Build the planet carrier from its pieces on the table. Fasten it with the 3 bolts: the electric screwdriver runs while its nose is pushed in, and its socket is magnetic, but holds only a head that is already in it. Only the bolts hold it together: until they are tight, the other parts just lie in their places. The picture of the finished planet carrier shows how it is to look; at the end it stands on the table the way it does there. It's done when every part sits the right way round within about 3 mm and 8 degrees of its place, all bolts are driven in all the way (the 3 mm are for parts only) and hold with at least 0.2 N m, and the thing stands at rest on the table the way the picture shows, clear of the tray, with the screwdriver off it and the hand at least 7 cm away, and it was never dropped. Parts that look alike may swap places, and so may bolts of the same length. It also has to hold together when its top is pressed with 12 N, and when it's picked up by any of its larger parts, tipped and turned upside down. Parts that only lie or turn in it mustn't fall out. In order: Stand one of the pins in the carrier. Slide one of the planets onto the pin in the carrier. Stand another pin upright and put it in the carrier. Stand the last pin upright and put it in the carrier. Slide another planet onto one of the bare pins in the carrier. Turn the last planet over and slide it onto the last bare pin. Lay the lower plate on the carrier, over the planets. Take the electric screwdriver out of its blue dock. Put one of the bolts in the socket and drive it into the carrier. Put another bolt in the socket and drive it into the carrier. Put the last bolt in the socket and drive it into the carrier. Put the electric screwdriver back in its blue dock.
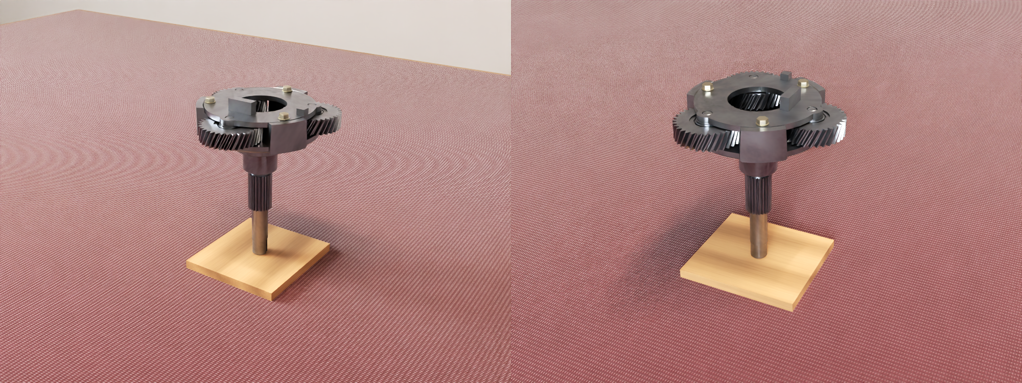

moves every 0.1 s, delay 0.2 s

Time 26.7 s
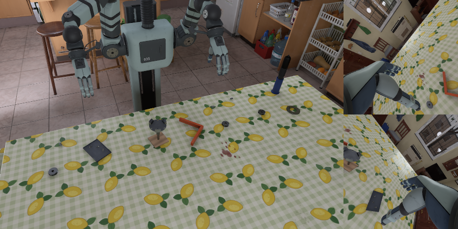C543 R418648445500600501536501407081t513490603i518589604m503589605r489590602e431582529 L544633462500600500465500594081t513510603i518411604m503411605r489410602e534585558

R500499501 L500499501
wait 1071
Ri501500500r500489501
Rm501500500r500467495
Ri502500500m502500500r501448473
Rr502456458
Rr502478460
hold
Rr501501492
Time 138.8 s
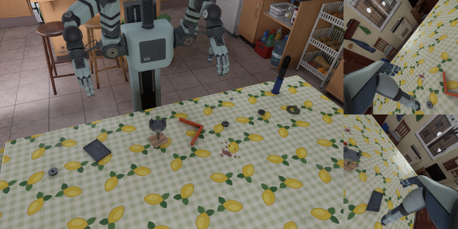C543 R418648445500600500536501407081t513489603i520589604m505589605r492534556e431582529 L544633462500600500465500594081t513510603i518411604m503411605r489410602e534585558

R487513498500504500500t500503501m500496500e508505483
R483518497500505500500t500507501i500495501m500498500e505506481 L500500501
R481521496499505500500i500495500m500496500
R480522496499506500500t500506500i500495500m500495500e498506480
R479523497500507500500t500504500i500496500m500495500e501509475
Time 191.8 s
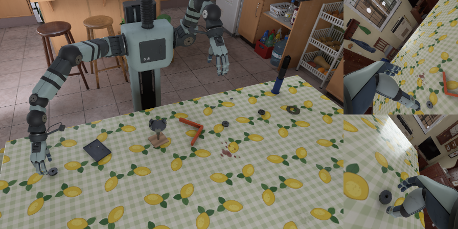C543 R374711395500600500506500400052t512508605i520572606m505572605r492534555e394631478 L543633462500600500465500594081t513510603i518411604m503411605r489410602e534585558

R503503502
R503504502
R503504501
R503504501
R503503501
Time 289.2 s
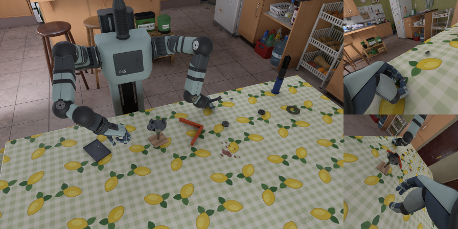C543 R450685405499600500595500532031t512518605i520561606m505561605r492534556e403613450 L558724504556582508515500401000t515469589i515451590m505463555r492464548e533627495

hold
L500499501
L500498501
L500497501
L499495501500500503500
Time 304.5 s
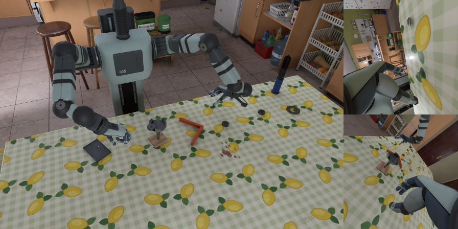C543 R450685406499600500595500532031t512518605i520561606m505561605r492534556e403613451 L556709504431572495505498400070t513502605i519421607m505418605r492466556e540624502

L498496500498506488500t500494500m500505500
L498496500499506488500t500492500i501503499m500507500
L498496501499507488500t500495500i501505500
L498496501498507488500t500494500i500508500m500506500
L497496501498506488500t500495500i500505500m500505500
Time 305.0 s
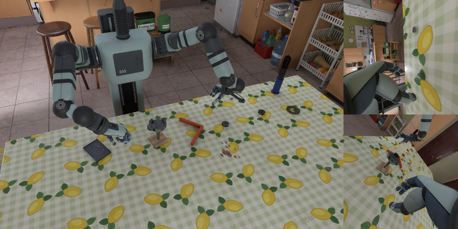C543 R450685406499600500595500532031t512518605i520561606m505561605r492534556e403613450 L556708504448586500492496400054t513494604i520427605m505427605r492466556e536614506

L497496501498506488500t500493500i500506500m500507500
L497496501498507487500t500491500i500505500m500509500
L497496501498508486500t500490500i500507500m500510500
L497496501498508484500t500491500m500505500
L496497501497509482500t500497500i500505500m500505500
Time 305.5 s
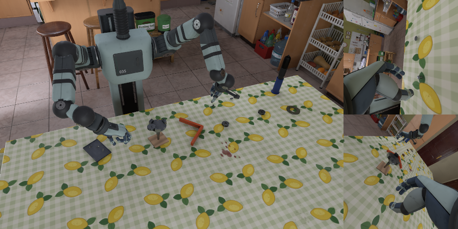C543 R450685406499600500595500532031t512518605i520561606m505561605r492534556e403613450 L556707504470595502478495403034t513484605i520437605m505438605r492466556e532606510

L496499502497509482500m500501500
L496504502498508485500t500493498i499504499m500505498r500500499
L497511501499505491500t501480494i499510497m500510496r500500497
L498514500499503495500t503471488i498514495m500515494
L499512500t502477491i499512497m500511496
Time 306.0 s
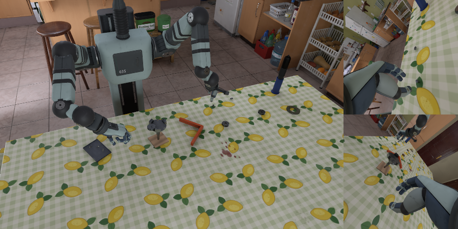C543 R450684406499600500595500532031t512518605i520561606m505561605r492534556e403613450 L555708504497600501464500407015t513473603i519445604m505446604r492466555e527603510

L499508501t499515505i501494503m500492504r500500502
Lm500489505
Li501493502
hold
hold
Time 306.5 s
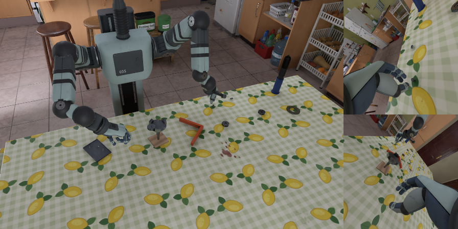C543 R450685406499600500595500532031t512518605i520561606m505561605r492534556e403613450 L555712504499600500463500407018t513475604i520445605m505445605r492466555e528605508

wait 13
L500500501
L500501501
L501502501
L502504500
L502505500
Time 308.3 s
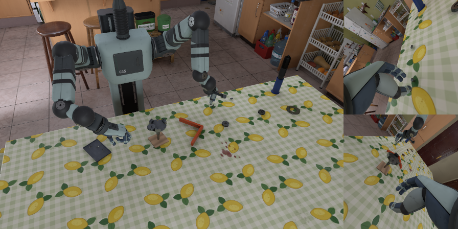C543 R450685406499600500595500532031t512518605i520561606m505561605r492534556e403613450 L555713504499600500463500407022t513478605i520443605m505444605r492466555e529605508

L502505501
L502504501
L502504501
L502505501
L502505501
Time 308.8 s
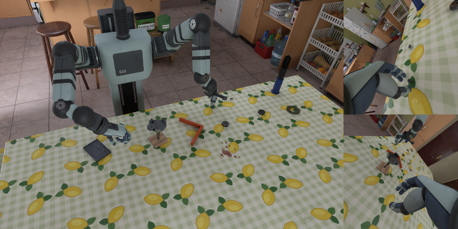C543 R450685406499600500595500532031t512518605i520561606m505561605r492534556e403613450 L557715504499600500463500407022t513478605i520443605m505444605r492466555e530608506

L501504500
L500504500
L500505500
L500505500
L499505500
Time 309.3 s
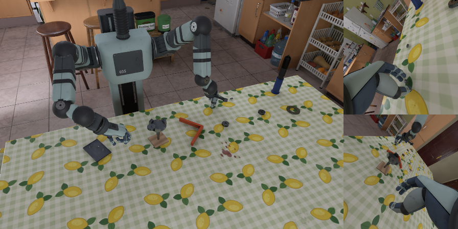C543 R450685406499600500595500532031t512518605i520561606m505561605r492534556e403613450 L557718504499600500463500407022t513478605i520443605m505444605r492466555e531610505

L499503501
L499502502
hold
L500501502
L500499501
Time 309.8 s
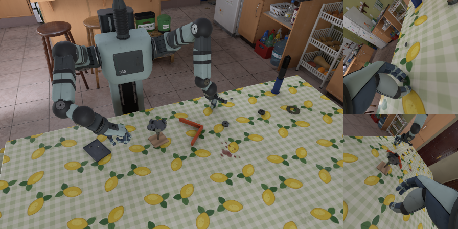C543 R450685406499600500595500532031t512518605i520561606m505561605r492534556e403613450 L557720504499600500463500407022t513478605i520443605m505444605r492466555e532611504

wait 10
Lt500499500i500501500m500501500
L500497501
Lt500496500i500503500m500503500
L499498501t500495499i500502499m500502499
Lt500491498i499504499m500504499r500500498
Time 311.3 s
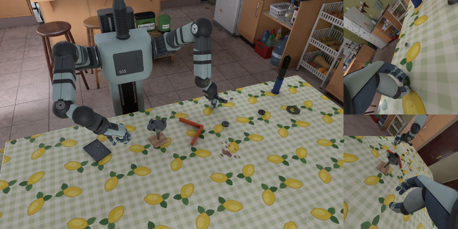C543 R450685405499600500595500532031t512518605i520561606m505561605r492534556e403613450 L558720504499600500463500407021t513477605i520444605m505445605r492466555e531611505

Lt500492498i499504499m500504499
Lt500496499i500502500m500502500r500500497
Lt500497499i500502500m500502499
Lt500497500r500500498
Li500502500r500500498
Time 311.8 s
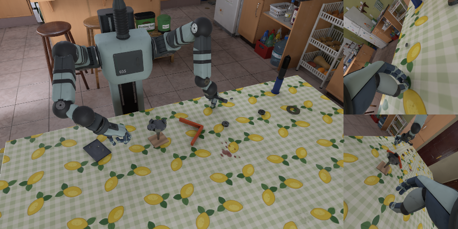C543 R450685405499600500595500532031t512518605i520561606m505561605r492534556e403613450 L557719504499600500463500407007t513469603i519449604m505449604r492466553e531611505

Lm500501500r500500498
Lt500497499i500503499m500502500r500500498
Lr500500498
Li500503499m500502500r500499498
Lt501497499r500499498
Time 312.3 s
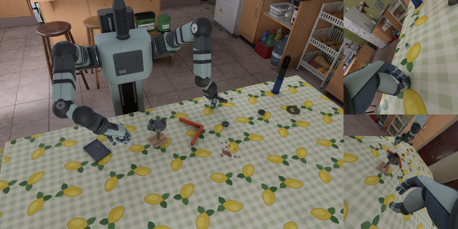C543 R450685405499600500595500532031t512518605i520561606m505561605r492534556e403613450 L557719504499600500463500407004t513467603i520450605m505451604r492466550e531611505

hold
Lr500499499
hold
Lr500499499
hold
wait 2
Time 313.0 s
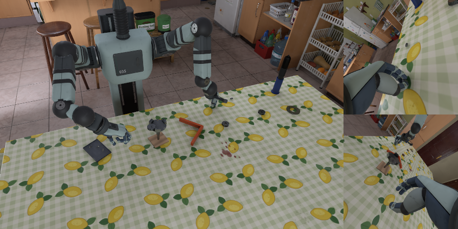C543 R450685405499600500595500532031t512518605i520561606m505561605r492534556e403613450 L557719504499600500463500407003t513467603i520450604m505452604r492464547e531611505

Li499503500
hold
Lt501496499m500501500
Li499504499
Lm500502500
Lt501496499
hold
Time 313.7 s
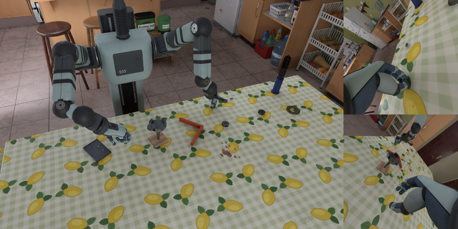C543 R450685406499600500595500532031t512518605i520561606m505561605r492534556e403613450 L558719504499600500463500407003t513466603i520450605m505452604r492464547e531611505

Lt501495499
Li499504498
hold
Li500505498m500502499
Lt501494498i500505499
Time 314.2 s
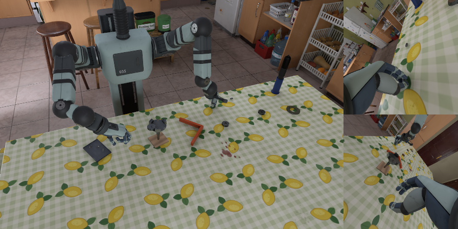C543 R450685406499600500595500532031t512518605i520561606m505561605r492534556e403613450 L557719504499600500463500407002t513466603i519451605m505453604r492464547e531611505

hold
hold
hold
hold
hold
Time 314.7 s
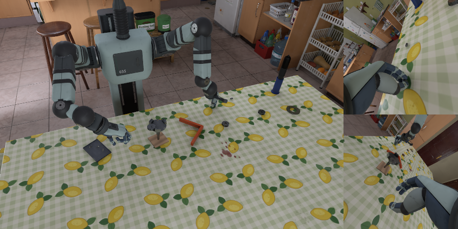C543 R450685406499600500595500532031t512518605i520561606m505561605r492534556e403613450 L557719504499600500463500407002t513466603i520451605m505453604r492464547e531611505

Lt502494498
hold
hold
hold
Lt501494498
Lm500501500
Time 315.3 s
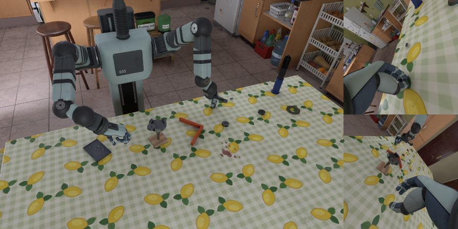C543 R450685405499600500595500532031t512518605i520561606m505561605r492534556e403613450 L557719504499600500463500407002t513466603i520451605m505454604r492464547e531611505

hold
Li498505498
hold
hold
hold
hold
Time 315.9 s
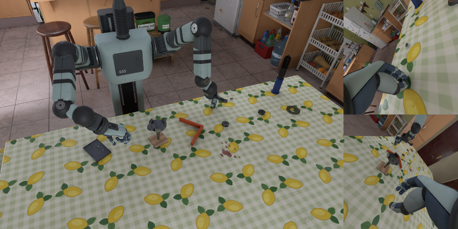C543 R450685405499600500595500532031t512518605i520561606m505561605r492534556e403613450 L557719504499600500463500407002t513466603i519451605m505454604r492464547e531611505

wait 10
L500499501
L500498501
L499496501
L499493500
L498489499
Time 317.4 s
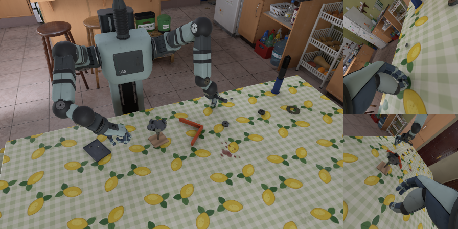C543 R450685405499600500595500532031t512518605i520561606m505561605r492534556e403613450 L558719504499600500463500407002t513466603i519451605m505454604r492464547e531610505

L496486497500503500500
L492485494500507500500
L487485490500511500500
L483487486500515500500
L481489484500518500500
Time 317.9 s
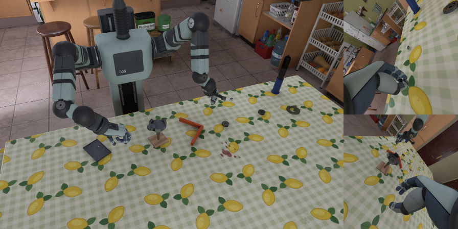C543 R450685406499600500595500532031t512518605i520561606m505561605r492534556e403613450 L554712501499600500454499411002t513466603i519451605m505454604r492464547e526605506

L480490482500518500500
L480491482500518500500
L480492482500518500500
L480491481500518500500
L480491481500519500500
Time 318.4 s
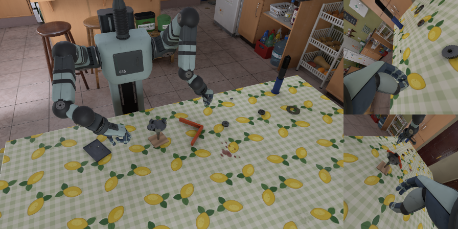C543 R450685405499600500595500532031t512518605i520561606m505561605r492534556e403613450 L544707491499600500428500431002t513466603i519451605m505454604r492464547e514600504

L480491482499519500500
L481491482499518500500
L482490483500518500500
L481490483500518500500
L480490483500519500500
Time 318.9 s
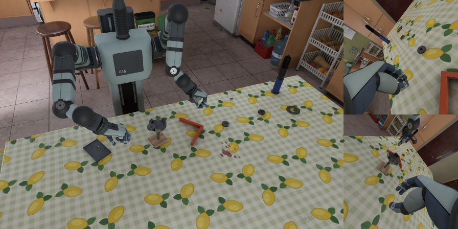C543 R450685405499600500595500532031t512518605i520561606m505561605r492534556e403613450 L534702481500600500408500460002t513466603i519451605m505454604r492464547e503596504

L480490483500519500500
L480491483500518501500
L480492483500518501500
L480491482499518500500i500505499
L480491482499518500500
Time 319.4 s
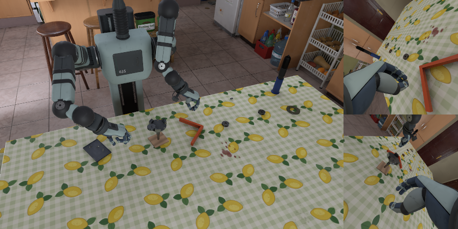C543 R450685405499600500595500532031t512518605i520561606m505561605r492534556e403613450 L523697471499600501400499493002t513466603i519451605m505454604r492464547e494593507

L480491482500519500500
L481490482500519500500i499506498m500502499
L481490483500518500500e499497504
L480491483500518500500e506499502
L481491483499518501500
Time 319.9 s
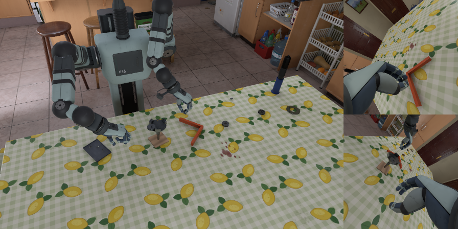C543 R450685405500600500595500532031t512518605i520561606m505561605r492534556e403613450 L513692461500600500404500528001t513466603i520451605m505454604r492464547e490591511

L482491482499518501500e504499502
L481490482500519500500m500501500
L481490482500519500500
L481490481500518500500
L481491482499518500500
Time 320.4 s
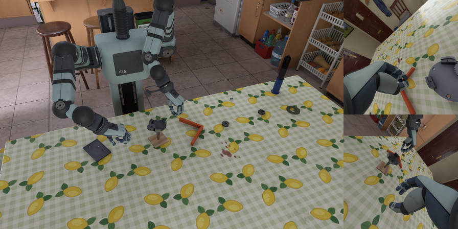C543 R450685405500600500595500532031t512518605i520561606m505561605r492534556e403613450 L502688450500600500419500559001t513466603i520451605m505454605r492464547e491590512

L481492483499518500500t501493498
L483494484500517501500
L486498487500513501500
L491505492500509500500m500502499
L494509496500505500500i498506498
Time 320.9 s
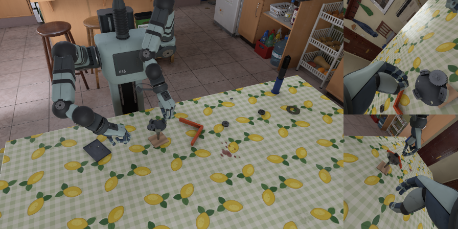C543 R450685405500600500595500532031t512518605i520561606m505561605r492534556e403613450 L493684441500600500441500580001t513466604i520451605m505454605r492464547e492590512

L498509499
L500506501
hold
L501500502
hold
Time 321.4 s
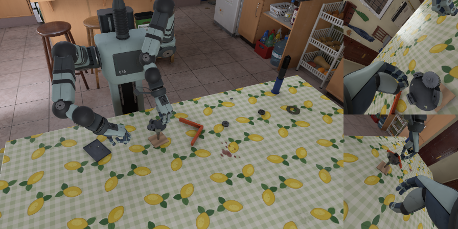C543 R450685405500600500595500532031t512518605i520561606m505561605r492534556e403613450 L492688439500600500444500583001t513466604i520451606m505454604r492464547e491591509

hold
hold
hold
Lm500501500
hold
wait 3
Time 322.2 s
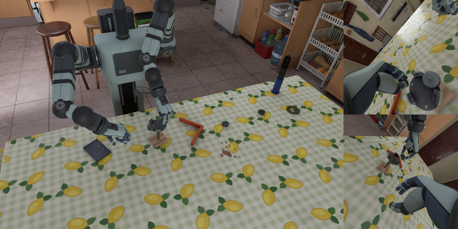C543 R450685405500600500595500532031t512518605i520561606m505561605r492534556e403613450 L492688440500600500444500583001t513466604i520451606m505454605r492464547e491591509

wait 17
Lm500502499
hold
hold
Lm500501499
hold
hold
hold
